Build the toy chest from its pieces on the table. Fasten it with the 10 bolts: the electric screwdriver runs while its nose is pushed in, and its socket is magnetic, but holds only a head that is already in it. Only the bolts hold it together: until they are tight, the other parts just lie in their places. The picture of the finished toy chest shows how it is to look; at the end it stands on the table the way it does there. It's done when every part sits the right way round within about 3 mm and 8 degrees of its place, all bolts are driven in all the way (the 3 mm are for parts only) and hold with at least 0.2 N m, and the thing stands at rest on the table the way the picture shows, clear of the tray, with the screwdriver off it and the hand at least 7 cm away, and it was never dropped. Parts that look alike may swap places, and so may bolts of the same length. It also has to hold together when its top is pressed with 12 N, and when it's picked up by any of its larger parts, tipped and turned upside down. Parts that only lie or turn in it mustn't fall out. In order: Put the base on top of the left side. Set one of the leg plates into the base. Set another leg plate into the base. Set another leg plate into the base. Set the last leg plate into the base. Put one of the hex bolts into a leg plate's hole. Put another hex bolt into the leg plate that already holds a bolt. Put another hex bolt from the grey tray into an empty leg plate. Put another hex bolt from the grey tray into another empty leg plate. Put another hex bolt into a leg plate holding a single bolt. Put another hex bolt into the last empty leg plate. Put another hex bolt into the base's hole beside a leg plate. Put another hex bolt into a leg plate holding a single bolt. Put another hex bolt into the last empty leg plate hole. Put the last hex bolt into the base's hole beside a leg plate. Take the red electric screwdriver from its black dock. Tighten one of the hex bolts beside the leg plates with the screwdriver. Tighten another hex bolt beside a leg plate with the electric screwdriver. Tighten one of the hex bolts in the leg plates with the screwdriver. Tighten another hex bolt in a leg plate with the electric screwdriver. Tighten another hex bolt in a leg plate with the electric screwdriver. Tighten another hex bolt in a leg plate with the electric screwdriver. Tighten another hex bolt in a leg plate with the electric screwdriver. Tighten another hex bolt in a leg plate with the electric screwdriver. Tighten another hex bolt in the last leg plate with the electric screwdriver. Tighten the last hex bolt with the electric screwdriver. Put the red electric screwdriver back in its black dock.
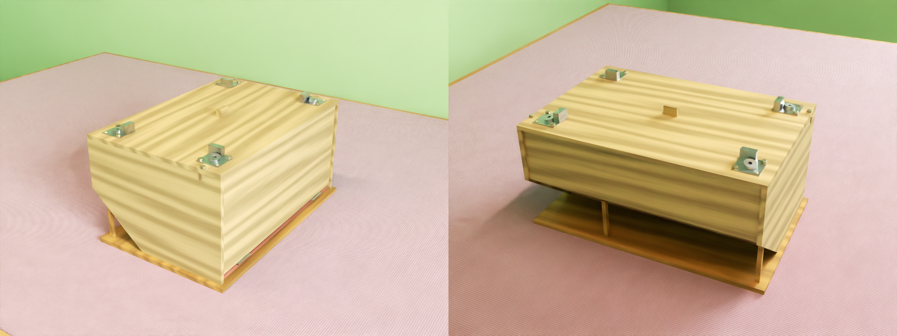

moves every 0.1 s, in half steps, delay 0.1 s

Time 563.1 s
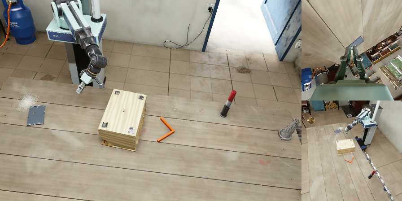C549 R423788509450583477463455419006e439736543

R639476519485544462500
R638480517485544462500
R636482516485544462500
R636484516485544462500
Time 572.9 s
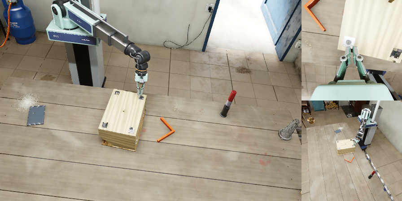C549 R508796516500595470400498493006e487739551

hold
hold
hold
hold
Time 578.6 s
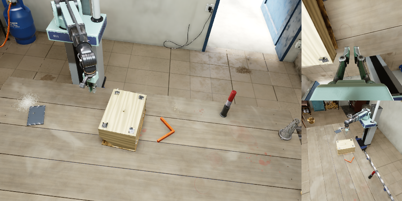C549 R432787506502600504405501533012e420729529

R366522481524524495500
R364522482524524493500
R366526485523524491500
R369530485525524490500
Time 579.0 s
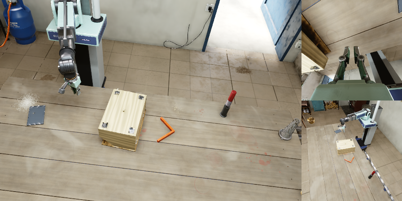C549 R412791504507598516410499544012e405732522

R375534486523524488500
R374536485525524487500
R374540485524522485500
R375544486524522485500
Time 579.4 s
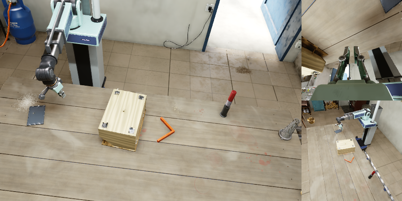C549 R390796502518594528417499556012e382738514

R376548485524520483500
R375550484523520481500
R376552481522520479500
R377556482522520479500
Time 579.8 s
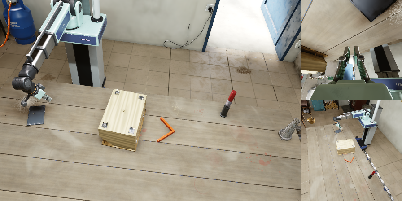C549 R366805499534586539426499567012e351751503

R385566484523516477500
R392580484523514477500
R411586485519512479500
R431586490518510484500
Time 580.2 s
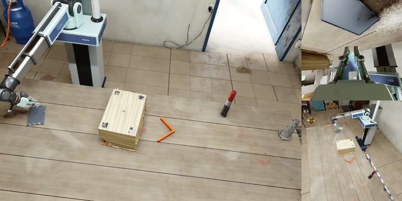C549 R350816497548576544432500573012e332763497

R458574496513506491500
R479558498508504494500
R492540499
R497526500502500499500
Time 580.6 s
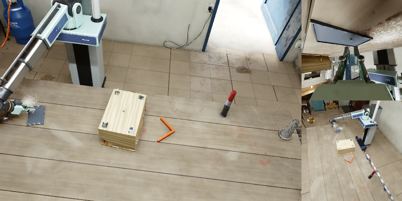C549 R342828496554569548435499576012e320778492

R500516500
R500510500
hold
hold
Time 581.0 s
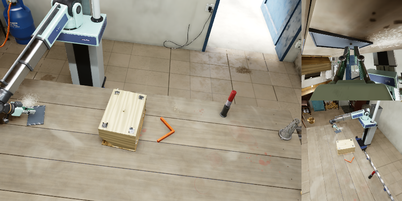C549 R342831496555569548435499576012e319782492

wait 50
R500502500
R502504499
R502508499500498503500
R502510499
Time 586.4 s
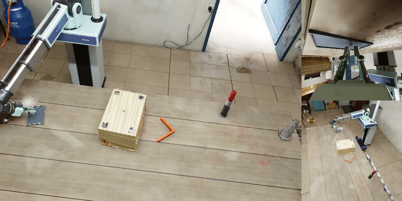C549 R342831496554569548434499575012e319783492

R502510499
R500508497
R499506498
hold
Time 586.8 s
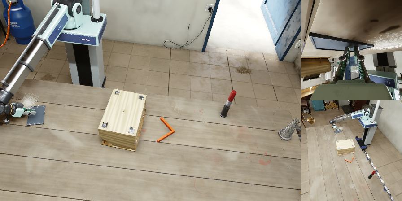C549 R343833496553569549434498575012e320783491

R498504501500500500488
hold
hold
R500502500
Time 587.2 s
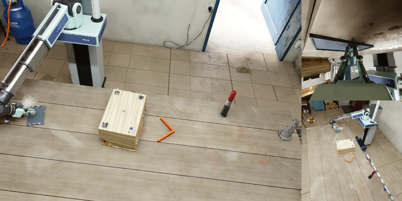C549 R342833496553569548434499575006e320784491

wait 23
R500500500
R503482500497500500500
R507460500493498500500
R524428493482486496500
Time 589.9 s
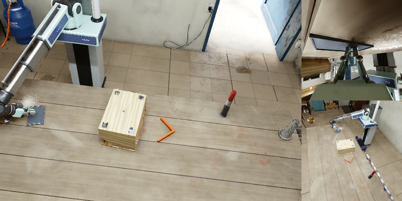C549 R343832496553570548434499575006e320781492

R543408484471472491500
R566402475464458484500
R582408471460448479500
R594418467460440475500
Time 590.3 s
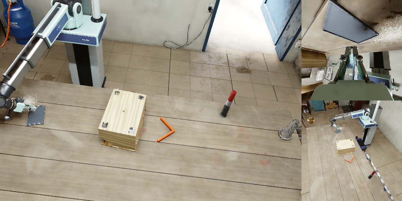C549 R348819493550574545425511565006e327769492

R602426467460436475500
R605434462461434474500
R607440458463434472500
R609450456466434473500
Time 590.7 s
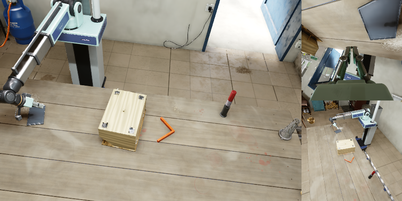C549 R365805488544578544411534529006e343756488

R610454458466434473500
R613460461467434472500
R614462460467434472500
R616464459469432470500
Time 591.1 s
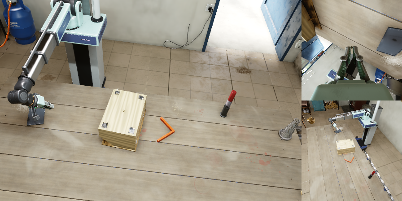C549 R383797481539581545414549485006e361748481

R620466458469432470500
R622468457471432469500
R625470458471432469500
R625472458472432468500
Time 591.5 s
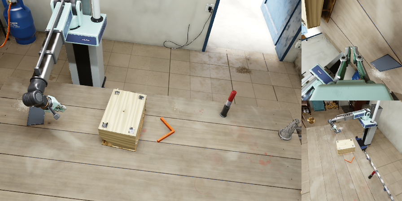C549 R405790474534583545442556441006e385741472

R625472458474432467500
R623474456475432469500
R624476453475432469500
R626476452477432467500
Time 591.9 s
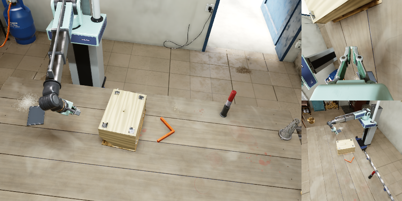C549 R426786467531584545481552417006e405736463

R627478454477432467500
R629482454478432466500
R629488454478432466500
R630492451480432465500
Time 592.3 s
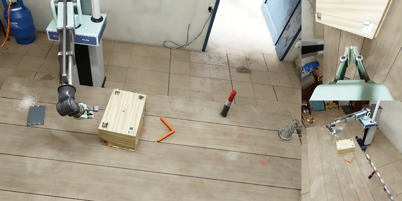C549 R444783459529584546520541411006e420734456

R626498449480434465500
R626500449480434465500
R627504451483436466500
R631510453484436467500
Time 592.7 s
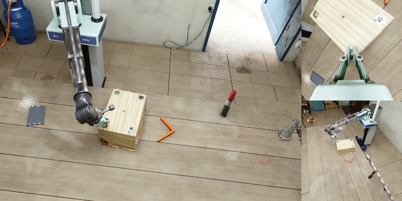C549 R467782450527584547564521426006e446734443

R629518454487440468500
R616530459490450473500
R593538465496464481500
R561544476499480491500
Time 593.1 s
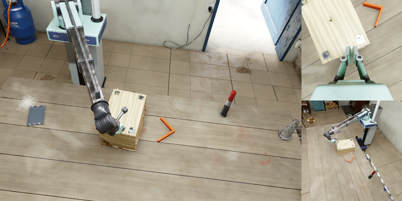C549 R486785442525583549586505449006e462737435

R535544487
R515536497502498499500
R503526500
R500516500500500500500
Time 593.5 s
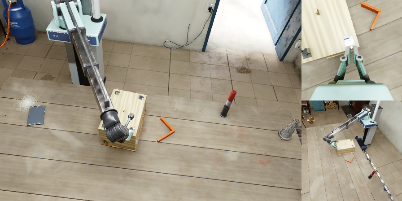C549 R494793439524582552590501457006e470745430

R500512500
R500506500
hold
hold
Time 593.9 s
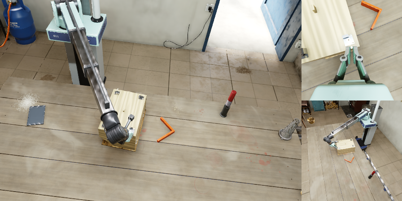C549 R494795439524582551590501457006e470746431

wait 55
R500502500
R500504500
R500506503
hold
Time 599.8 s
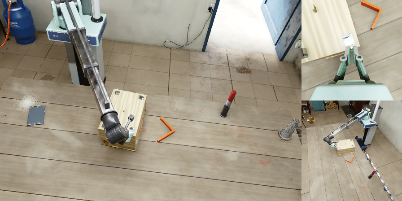C549 R494795439524582551590501457006e470746431

hold
R500502500
hold
hold
hold
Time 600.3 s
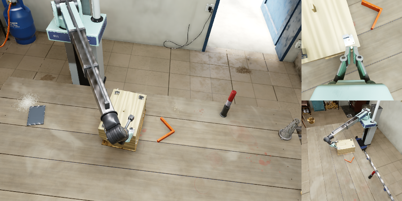C549 R494796439524582551590501457006e470747431

R500502500
R500504500
R500506500
R501506502
R501504502
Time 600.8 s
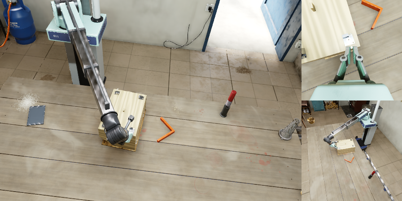C549 R494796439524582551590501457006e470747431

hold
hold
hold
hold
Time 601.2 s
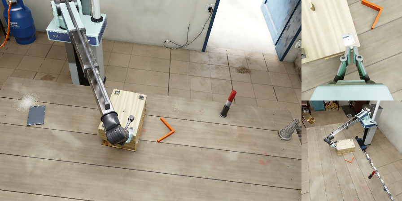C549 R494797439524582551590501457006e470748431

hold
hold
hold
hold
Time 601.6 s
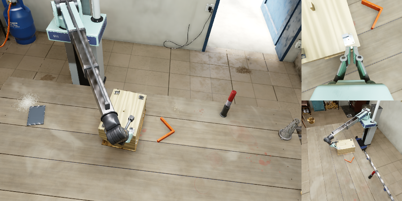C549 R494797439524582551590501457006e470748431

hold
hold
hold
hold
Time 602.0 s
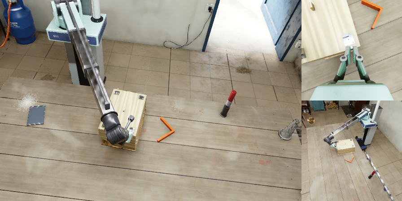C549 R494797439524582551590501457006e470748431

hold
hold
hold
hold
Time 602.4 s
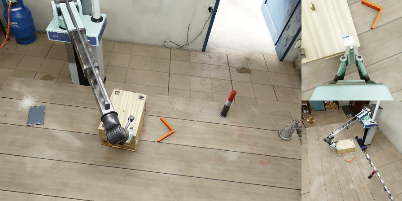C549 R494797439524582551590501457006e470748431

hold
hold
hold
hold
